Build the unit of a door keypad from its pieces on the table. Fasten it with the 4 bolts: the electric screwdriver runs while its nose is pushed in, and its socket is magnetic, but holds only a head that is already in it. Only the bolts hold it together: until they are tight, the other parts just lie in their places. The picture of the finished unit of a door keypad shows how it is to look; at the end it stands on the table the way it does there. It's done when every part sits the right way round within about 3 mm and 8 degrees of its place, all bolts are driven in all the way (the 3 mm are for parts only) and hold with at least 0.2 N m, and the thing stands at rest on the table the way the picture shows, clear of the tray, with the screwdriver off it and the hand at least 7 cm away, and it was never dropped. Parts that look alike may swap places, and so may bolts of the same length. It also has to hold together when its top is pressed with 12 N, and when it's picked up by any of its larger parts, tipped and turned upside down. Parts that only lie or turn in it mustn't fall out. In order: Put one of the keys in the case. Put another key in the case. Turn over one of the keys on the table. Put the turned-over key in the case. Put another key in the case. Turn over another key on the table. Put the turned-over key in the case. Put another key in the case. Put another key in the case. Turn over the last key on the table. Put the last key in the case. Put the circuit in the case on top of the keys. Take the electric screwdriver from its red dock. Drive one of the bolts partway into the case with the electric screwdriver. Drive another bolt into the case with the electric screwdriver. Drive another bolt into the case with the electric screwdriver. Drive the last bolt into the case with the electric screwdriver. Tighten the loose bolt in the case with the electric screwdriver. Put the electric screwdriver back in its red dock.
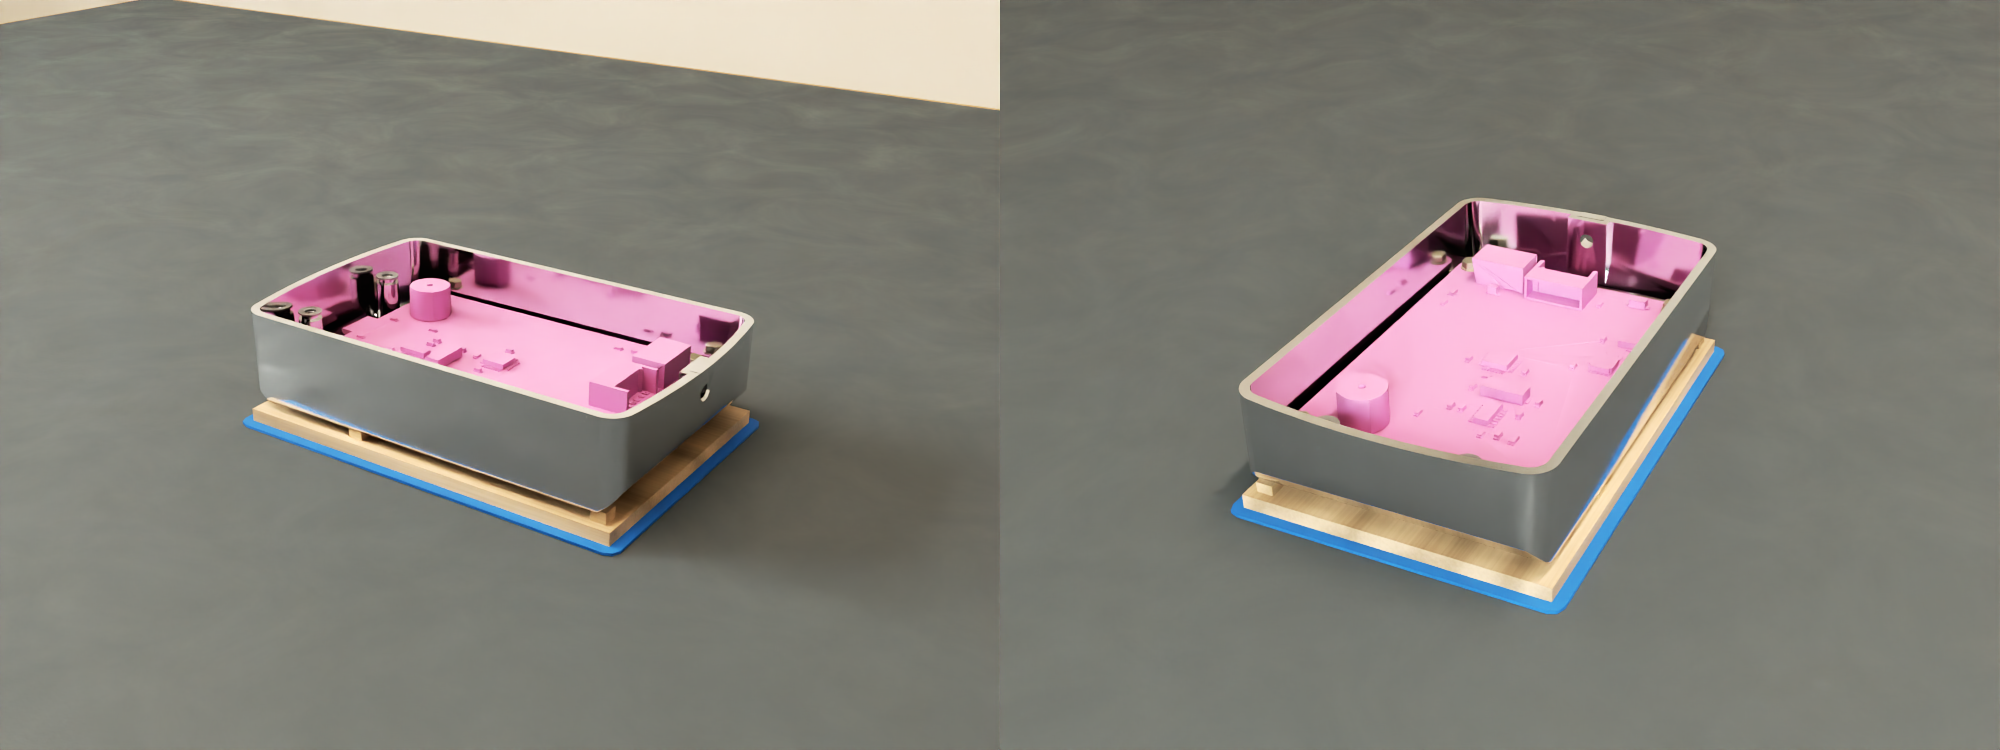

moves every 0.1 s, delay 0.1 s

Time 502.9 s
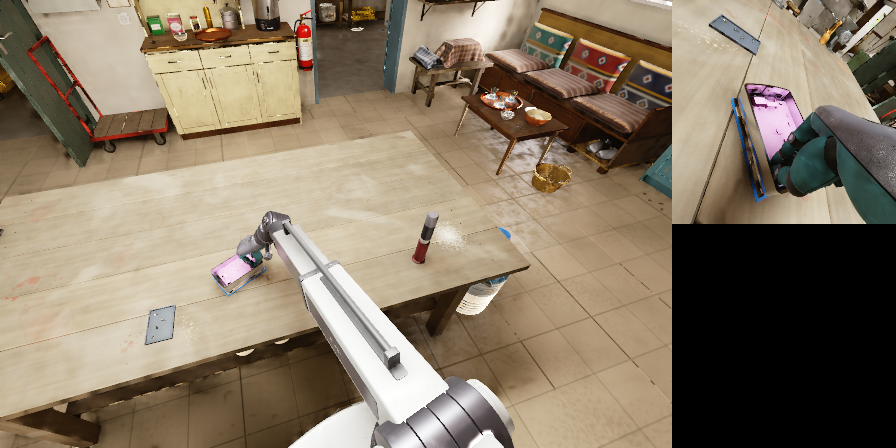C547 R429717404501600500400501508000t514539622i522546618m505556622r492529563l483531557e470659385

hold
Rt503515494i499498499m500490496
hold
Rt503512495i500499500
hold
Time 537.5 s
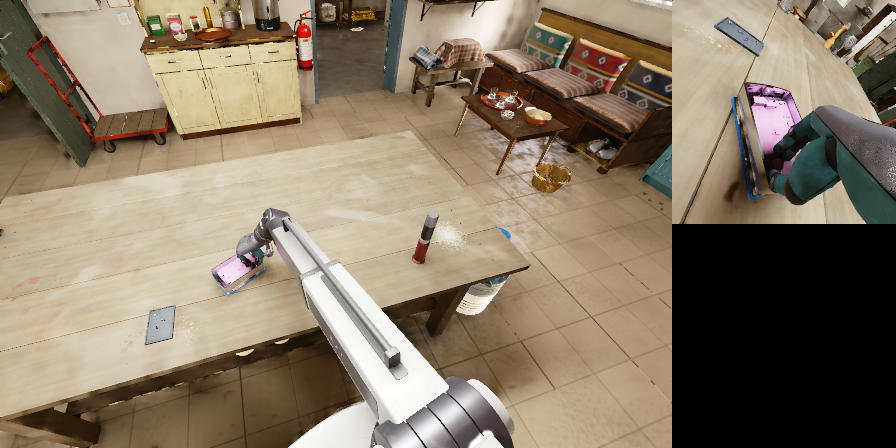C547 R429716406501600500400501503020t515530622i524564623m506565623r491531578l482532570e469659387

Rt503500501
hold
Rt501499501
hold
Rm500500501
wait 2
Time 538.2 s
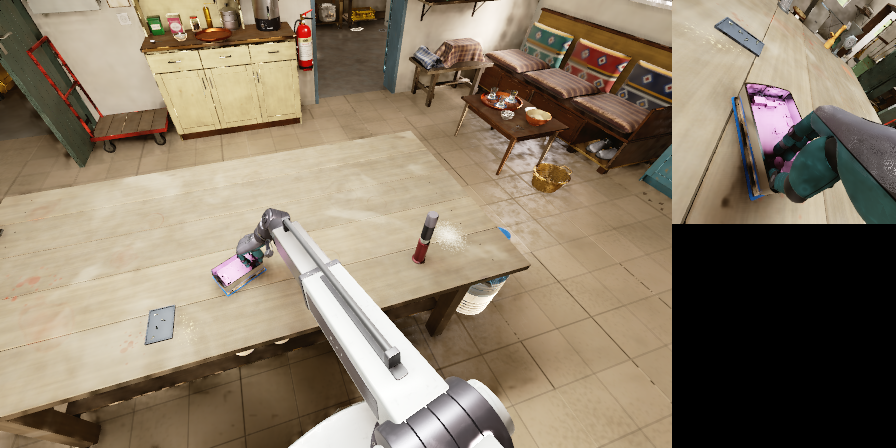C547 R429716406501600500400501503018t516531622i524564623m506565623r491531578l482532570e469659387

Rt501498500
hold
hold
Rt500498500
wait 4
Rt500497501
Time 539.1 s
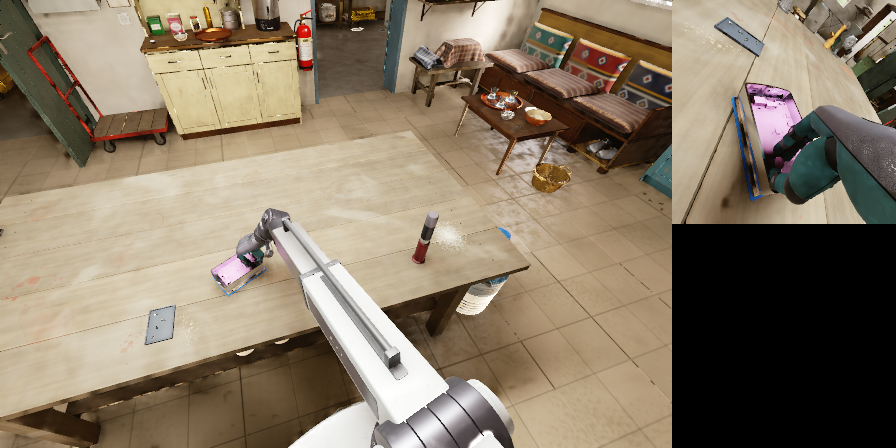C547 R429716406501600500400501503018t515531622i524564623m506565623r491531578l482532570e469659387

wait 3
R502499501
hold
R502499500
R501499500
hold
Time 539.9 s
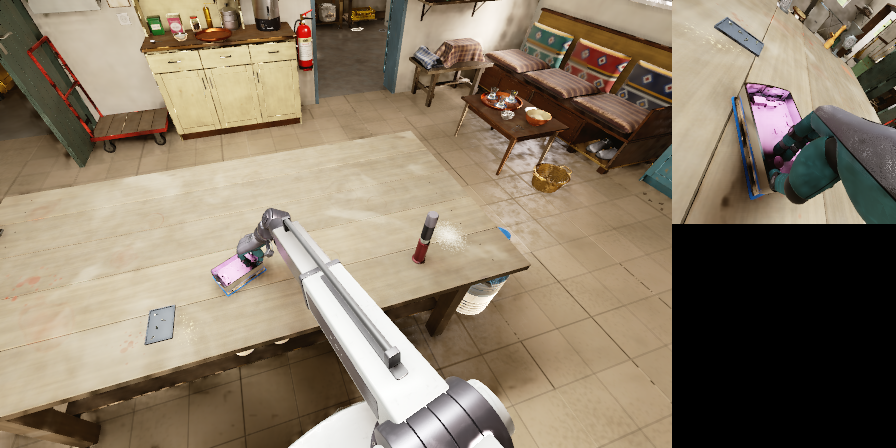C547 R429716406501600500400501503019t515531622i524564623m506565623r491531578l482532570e470659387

R501499501
R502499500
R502499500
Rt501498500
hold
R501500501
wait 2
Rt501498501
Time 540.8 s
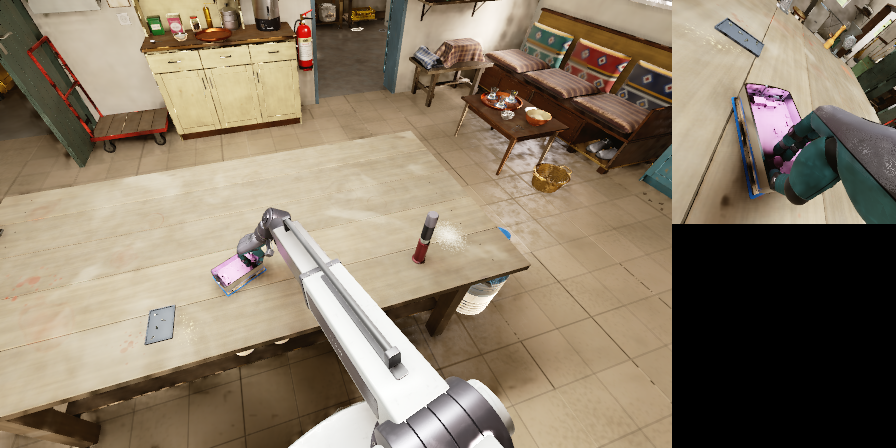C547 R430716406501600500400501503019t515530622i524564623m506565623r491531578l482532570e470658387

hold
hold
hold
hold
Rt502498500
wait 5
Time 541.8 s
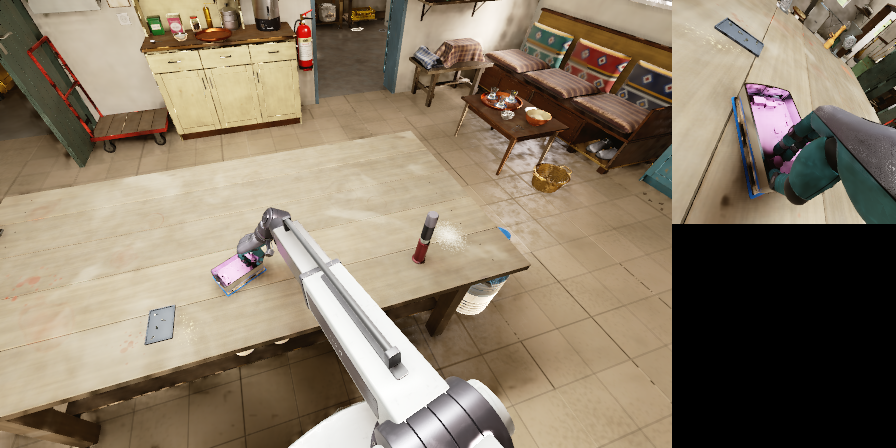C547 R430716406501600500400501503019t515530622i524564623m506565623r491531578l482532570e470658387

hold
Rt501498501
hold
hold
hold
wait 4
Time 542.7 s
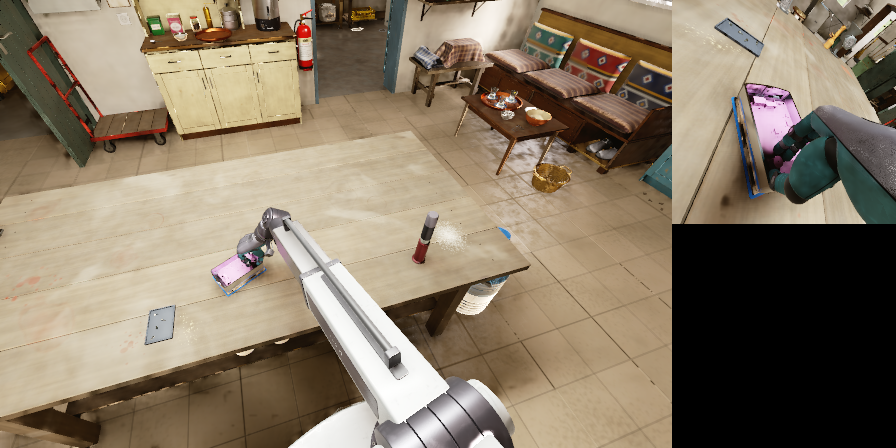C547 R430716406501600500400501503019t515530622i524564623m506565623r491531578l482532570e470658387

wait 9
Rt501499500
hold
hold
hold
hold
